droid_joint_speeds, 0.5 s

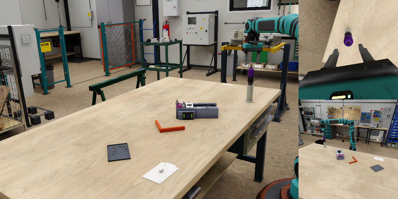R joints 55 5 88 -1 86 5, 431 -541 1013, 1 -1 -100, 87 50 0, 62. Base. Camera 182 1325 1361, 45 -84 -30, -89 -45 -5

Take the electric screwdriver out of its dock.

[-0.01, -0.02, 0.17, -0.02, -0.11, 0.02, 0.44, 0.000, 0.000, 0.000]
